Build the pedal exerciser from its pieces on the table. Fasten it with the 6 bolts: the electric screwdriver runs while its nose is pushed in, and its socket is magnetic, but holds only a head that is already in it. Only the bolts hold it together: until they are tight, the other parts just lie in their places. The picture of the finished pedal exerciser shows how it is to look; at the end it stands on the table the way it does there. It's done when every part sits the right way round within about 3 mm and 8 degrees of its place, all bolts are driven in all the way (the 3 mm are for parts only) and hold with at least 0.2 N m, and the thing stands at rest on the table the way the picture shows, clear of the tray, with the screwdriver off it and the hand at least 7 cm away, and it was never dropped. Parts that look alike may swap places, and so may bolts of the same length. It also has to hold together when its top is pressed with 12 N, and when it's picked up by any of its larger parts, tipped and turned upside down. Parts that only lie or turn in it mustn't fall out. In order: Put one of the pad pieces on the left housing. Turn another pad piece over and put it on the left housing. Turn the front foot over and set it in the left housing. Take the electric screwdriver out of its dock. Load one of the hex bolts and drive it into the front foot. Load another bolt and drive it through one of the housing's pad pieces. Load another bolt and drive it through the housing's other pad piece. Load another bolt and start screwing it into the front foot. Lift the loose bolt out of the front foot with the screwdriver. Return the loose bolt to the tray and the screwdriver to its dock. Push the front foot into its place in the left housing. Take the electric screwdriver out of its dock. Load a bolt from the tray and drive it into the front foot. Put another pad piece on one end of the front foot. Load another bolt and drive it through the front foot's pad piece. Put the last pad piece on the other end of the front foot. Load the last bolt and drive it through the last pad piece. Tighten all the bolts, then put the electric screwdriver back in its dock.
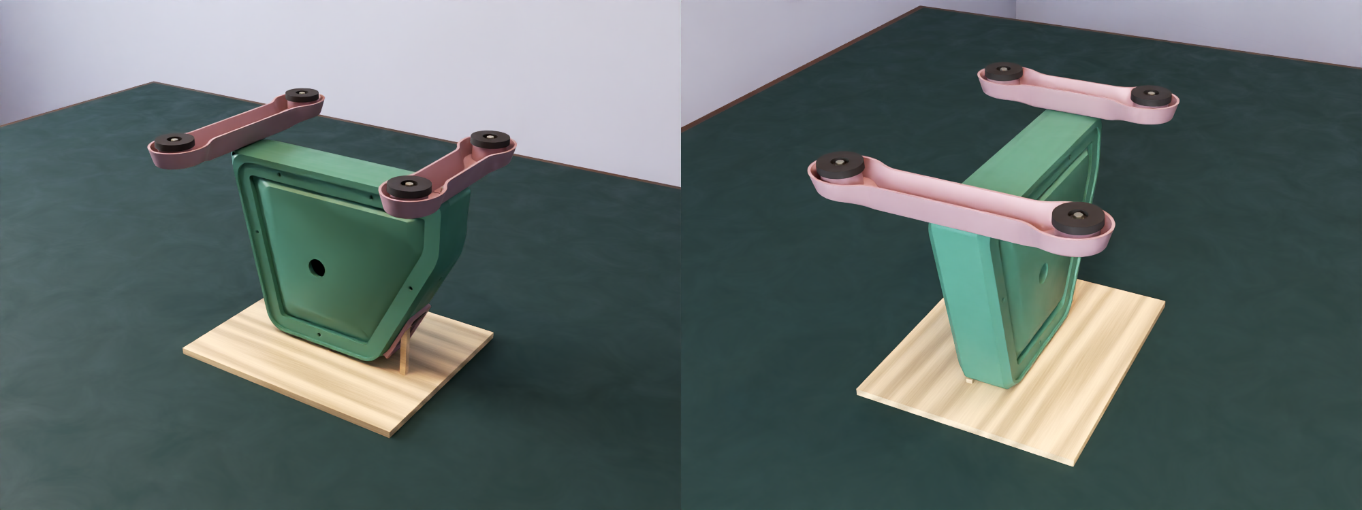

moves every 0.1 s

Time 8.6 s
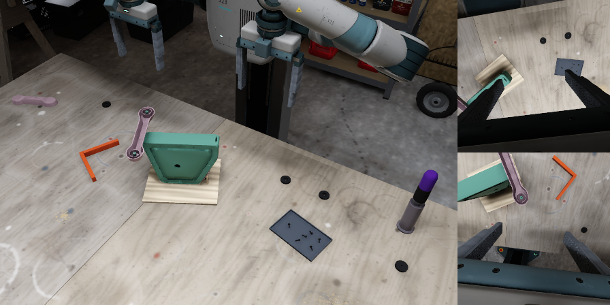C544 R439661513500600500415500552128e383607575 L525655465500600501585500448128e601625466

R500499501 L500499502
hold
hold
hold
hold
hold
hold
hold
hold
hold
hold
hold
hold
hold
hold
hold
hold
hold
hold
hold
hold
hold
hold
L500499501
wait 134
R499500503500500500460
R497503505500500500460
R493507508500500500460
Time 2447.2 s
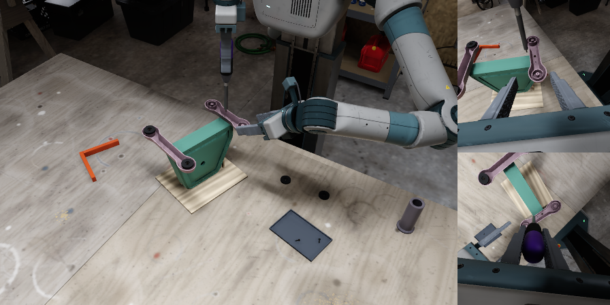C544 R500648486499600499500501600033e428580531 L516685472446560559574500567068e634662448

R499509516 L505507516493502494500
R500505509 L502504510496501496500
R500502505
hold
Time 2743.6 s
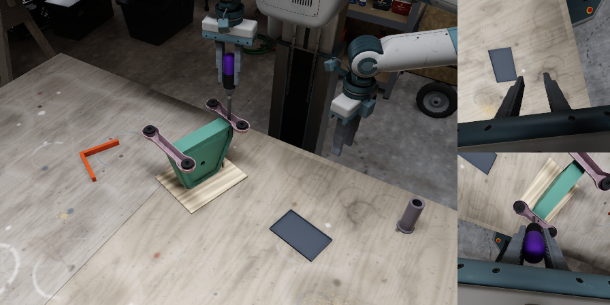C544 R502662490500600500405500531033e427584528 L574683446500600501570499572040e657595444

R500504502
R500506502
R500508502
R501508502
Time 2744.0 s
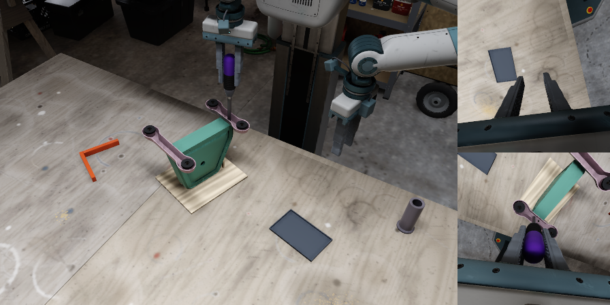C544 R502663490500600500405500531033e427584528 L574682446500600500570500572040e657595444

R500508502
hold
hold
hold
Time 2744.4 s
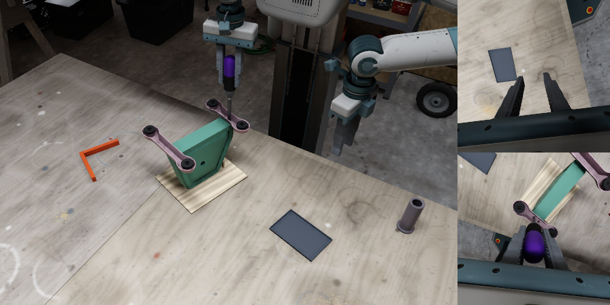C544 R503663490499600499405500531033e427585527 L574683446500600501570500572040e657595444

hold
hold
hold
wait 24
R496503504499500496500
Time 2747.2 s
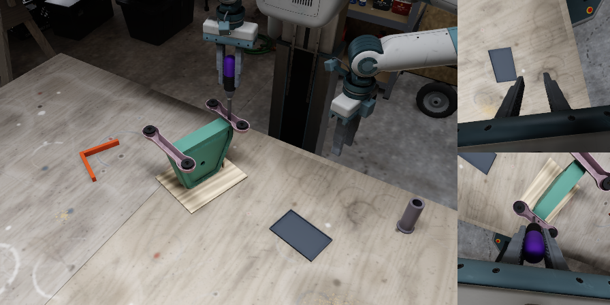C544 R503663490499600499405500531033e427585527 L574682446500600501570500572040e657595444

R490502506496500491500e475511525
R484502509494500485500
R479503511492500482500
R476504512491500480500
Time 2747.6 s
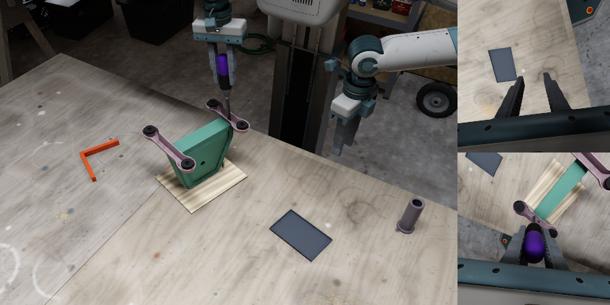C544 R500663491509600496405510531033e418589538 L574682446500600501570500572040e656594444

R476505512491500480500
R479505511492500482500
R483505510494500486500
R489504507496500491500
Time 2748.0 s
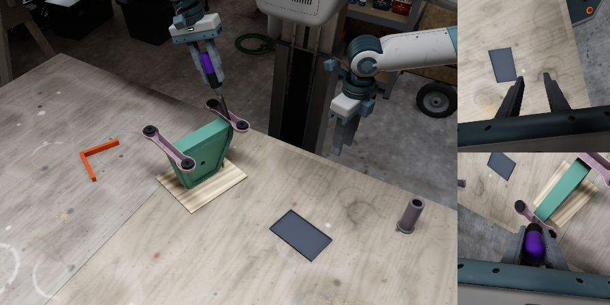C544 R492664494530594486410533529033e405599558 L574682446500600501570499572040e657594444

hold
hold
hold
hold
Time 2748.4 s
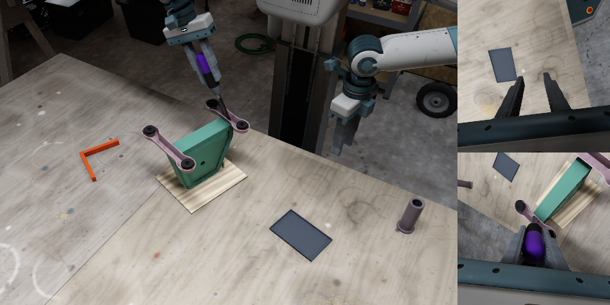C544 R490665495536592483412539528033e403601563 L574682446500600501570500572040e657594444

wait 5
R500500502
R500498502
R500494502
R499489503
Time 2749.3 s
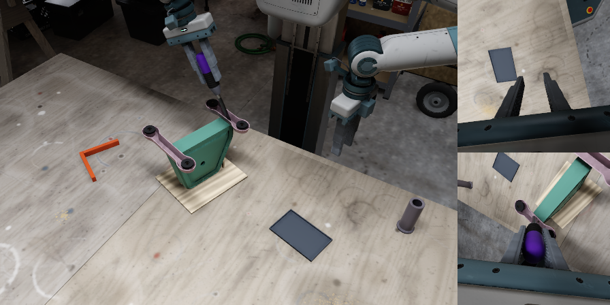C544 R490665495536592483412539528033e403601563 L574682446500600501570499572040e657594444

R498483503
R498479503500500501500
R500478502501500503500e504481492
R503478500503500507500 Le498502499
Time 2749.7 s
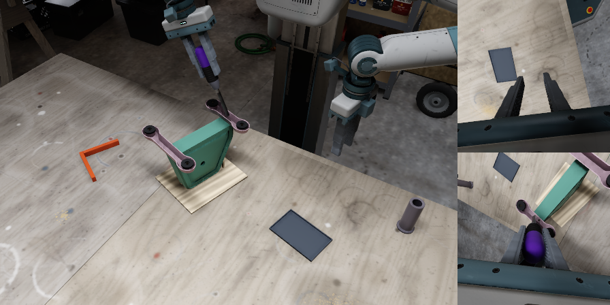C544 R490660496535592484412538528033e403598563 L574682446500600501570499572040e657594444

R508479497505500511500e518468465
R513481493507500515500
R516483491508500518500
R517486491509500519500
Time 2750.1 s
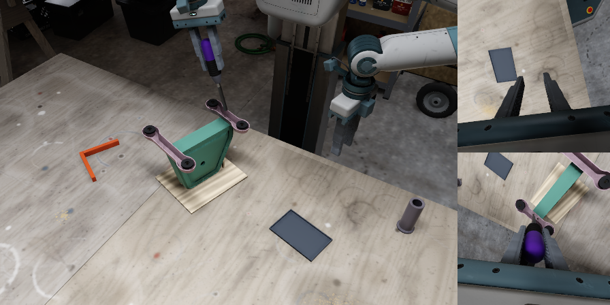C544 R492654494521597491408523530033e410587550 L574682446500600500570499572040e657594444

R515490493508500518500
R512492494506500516500
R509495496504500511500
R506497498502500507500
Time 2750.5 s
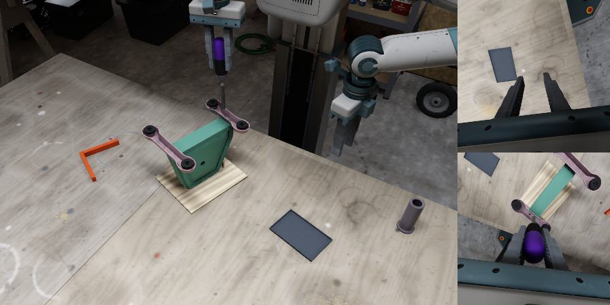C544 R497652491503600498405504531033e422578535 L574683446500600501570499572040e657594444

hold
R501499501
hold
hold
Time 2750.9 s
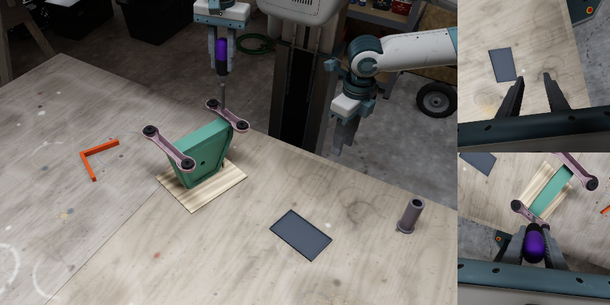C544 R498652491500600499405501531033e424577533 L574682446500600501570499572040e657594444

hold
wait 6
R500499502501500501500
hold
hold
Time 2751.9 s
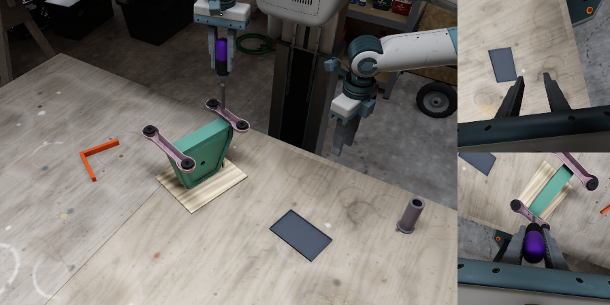C544 R498652491500600500405500531033e424577533 L574682446500600501570499572040e657594444

R500498501500500500500
hold
hold
R499498502
hold
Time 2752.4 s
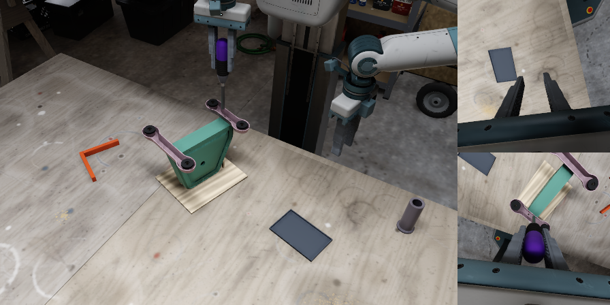C544 R498652491500600500405500531033e424577533 L574682446500600501570499572040e657594444

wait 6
R500500503
R501501504
R502505507
R503508510e500503500
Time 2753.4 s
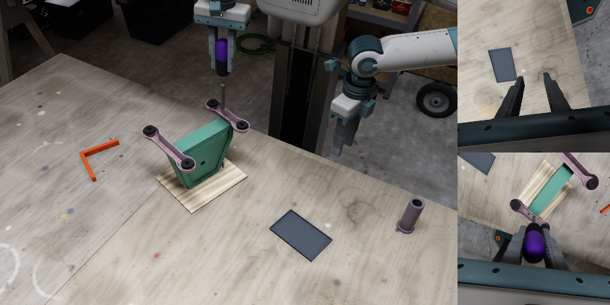C544 R498652491500600500405500531033e424577533 L574683446500600501570499572040e657594444

R503511510
R503513508
R502514506
R502516504
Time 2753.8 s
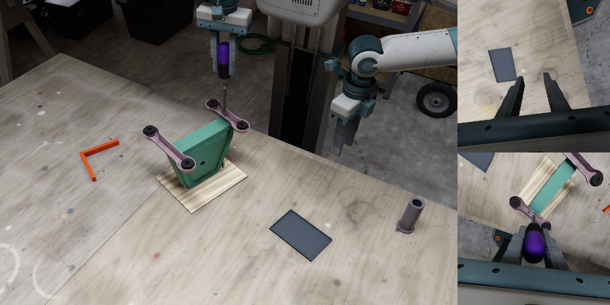C544 R499657494500600500405500531033e424579532 L574682446500600501570500572040e657595444

R501514503
R500511502
R500506502
hold
